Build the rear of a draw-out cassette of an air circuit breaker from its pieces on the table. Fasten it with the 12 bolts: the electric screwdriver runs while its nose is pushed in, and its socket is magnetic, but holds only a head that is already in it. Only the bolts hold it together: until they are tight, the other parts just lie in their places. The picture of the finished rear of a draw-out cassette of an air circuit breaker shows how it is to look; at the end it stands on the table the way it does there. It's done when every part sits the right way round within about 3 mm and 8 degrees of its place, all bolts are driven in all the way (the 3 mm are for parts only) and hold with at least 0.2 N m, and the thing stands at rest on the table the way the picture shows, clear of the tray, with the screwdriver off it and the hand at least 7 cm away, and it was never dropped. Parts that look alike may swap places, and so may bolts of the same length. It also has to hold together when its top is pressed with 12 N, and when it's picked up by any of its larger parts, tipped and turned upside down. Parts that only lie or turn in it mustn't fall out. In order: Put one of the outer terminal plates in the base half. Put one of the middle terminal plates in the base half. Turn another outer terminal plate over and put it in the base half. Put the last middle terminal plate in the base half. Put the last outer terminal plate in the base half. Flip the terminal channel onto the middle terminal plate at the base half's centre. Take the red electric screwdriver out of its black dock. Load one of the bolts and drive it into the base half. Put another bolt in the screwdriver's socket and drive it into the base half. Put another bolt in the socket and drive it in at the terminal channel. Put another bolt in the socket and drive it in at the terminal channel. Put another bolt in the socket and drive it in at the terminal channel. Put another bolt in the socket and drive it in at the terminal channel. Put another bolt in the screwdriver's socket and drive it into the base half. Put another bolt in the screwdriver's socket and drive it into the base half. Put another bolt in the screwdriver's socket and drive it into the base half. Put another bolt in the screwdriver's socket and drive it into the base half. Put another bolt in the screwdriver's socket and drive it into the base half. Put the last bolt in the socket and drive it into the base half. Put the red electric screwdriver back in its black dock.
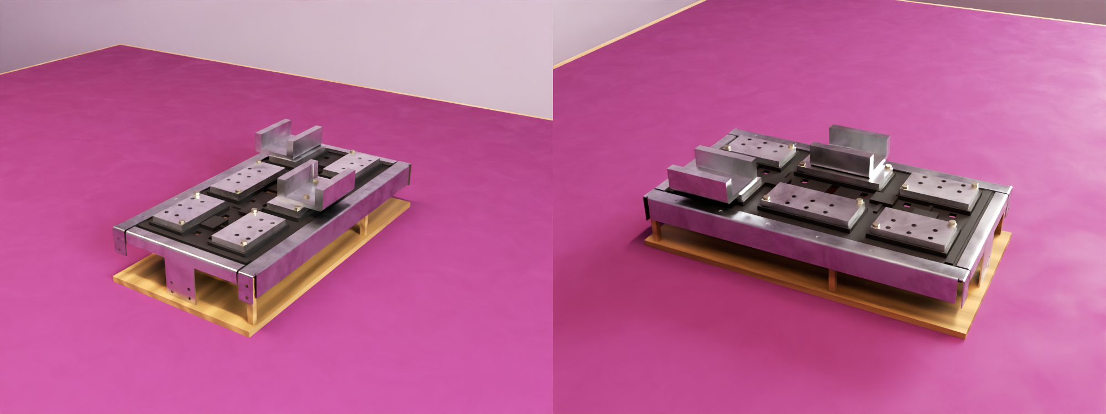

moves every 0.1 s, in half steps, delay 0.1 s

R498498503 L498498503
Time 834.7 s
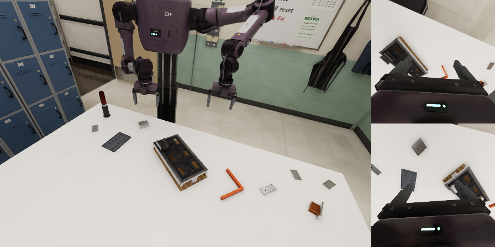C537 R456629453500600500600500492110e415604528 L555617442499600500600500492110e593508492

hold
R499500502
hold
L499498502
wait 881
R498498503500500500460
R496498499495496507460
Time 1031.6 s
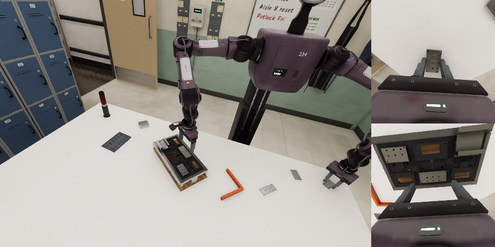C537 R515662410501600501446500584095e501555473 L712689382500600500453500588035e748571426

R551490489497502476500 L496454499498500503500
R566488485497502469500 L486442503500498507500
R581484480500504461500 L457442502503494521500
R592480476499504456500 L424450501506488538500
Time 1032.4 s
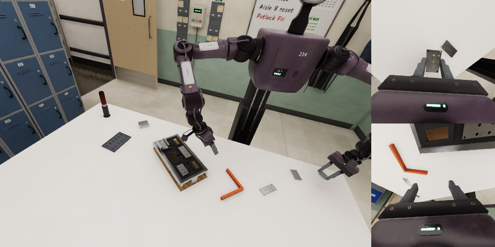C537 R547656401551586497457528586080e502558469 L691670381465594503447478582035e753566432

R595476471498502453500 L393456500512488554500
R594474469498504453500 L397456498513488555500
R593472474499504451500e513532467 L399454499516488555500e485526490
R593470474499502451500 L400454502517488553500
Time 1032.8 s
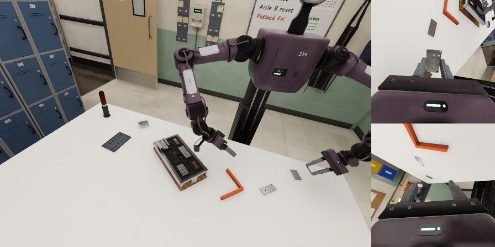C537 R571650393581558494475544586080e504565463 L665659381427568506456446572035e752570432

R591472473500502454500 L401454500517490553500
R592474476500502454500 L399452499517492553500
R590470474498502453500 L403452499517494550500
R587472475500502454500 L412454501516496547500
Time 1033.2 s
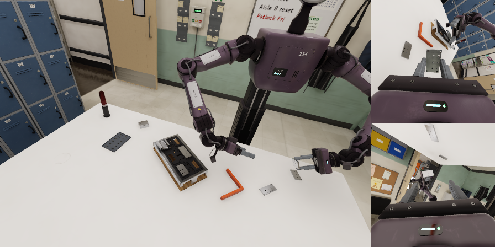C537 R592644386597525493493550587080e508575456 L642648380406533508478423560035e747579430

R581478480500502464500 L428460502515496539500
R577484487500500476500 L444468500512498532500
R565490494499500487500 L463478501509498523500
R552496494 L476486503505498513500
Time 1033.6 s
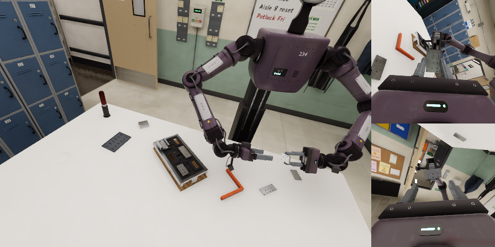C537 R607640382600502493505550587080e517588451 L628641380401507508498415552035e739590429

R537500499 L488492504503500507500
R523498501 L496496502501500503500
R513498502
hold
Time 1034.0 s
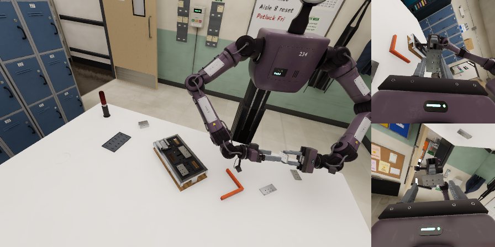C537 R616639381600500493506550587080e520591449 L625639380400500507504413550035e736593429

hold
hold
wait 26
R513498502
R529498500501500498500
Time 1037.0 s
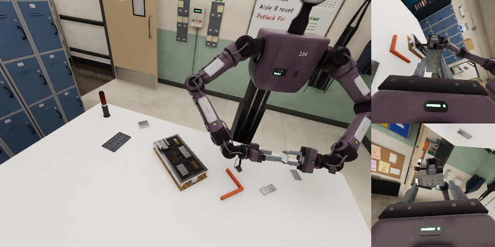C537 R617639381600501493506550587080e520592449 L625639380400500507504413550035e736593429

R536496500
R534496499 L501498503
R524498500
R516498501
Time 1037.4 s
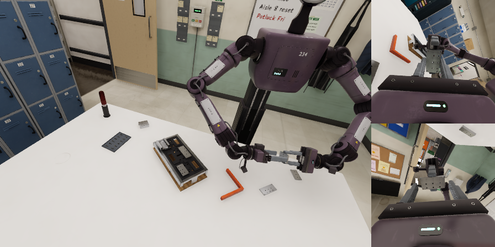C537 R624639381600500493506549587080e523594448 L625639380400500507504413550035e736593429

R507498500
hold
hold
R501498503498502499460
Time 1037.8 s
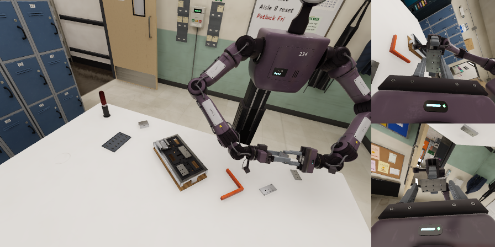C537 R626639380600500493506549587080e524595447 L625639380400500507504413550035e737593429

R501498503498502499460
R501500503500500500460
hold
R501498503500500500460
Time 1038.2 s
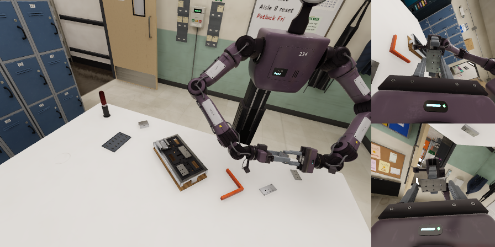C537 R626639380600499492507550587072e524595447 L625639380400500507504413550035e737593429

R501498503500500500490
R501498503500500500490
R501498503500500500490
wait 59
L499500502500500500514
L499500502500500500513
hold
hold
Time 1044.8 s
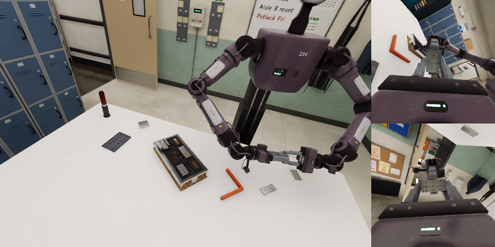C537 R626639380600500492507549587065e524595447 L625639380400500508504413550035e736593429

hold
hold
R499498502 L503498502
L514498500
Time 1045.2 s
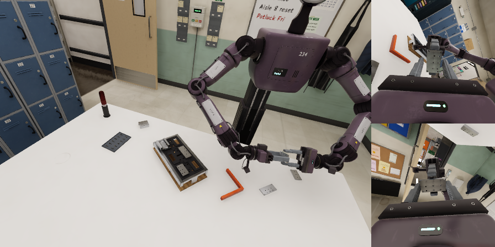C537 R626639380600500492507549587065e524595447 L625639380400500507504413550048e736593429

L529498500
L544498499
R499498502 L552498499
R485498504 L550498498
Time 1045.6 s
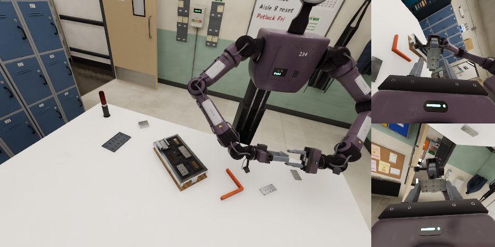C537 R626639380600500492507549587065e524595447 L631639380400500507504413550048e739591430

R467500506499500504500 L542500499
R448506506499500512500 L528498502
R432512507500498522500 L516498501
R418520510501498534500 L506498502
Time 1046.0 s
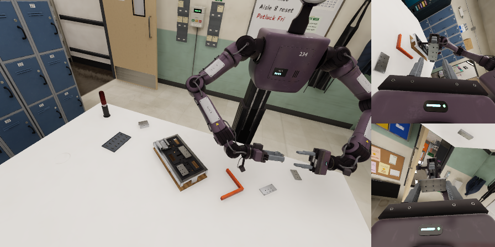C537 R619640381600504492505550587065e520592449 L640639379400500507504413550048e743588432

R411524510498500545500
R407526512499498548500
R404528512501498549500
R404528509501498549500
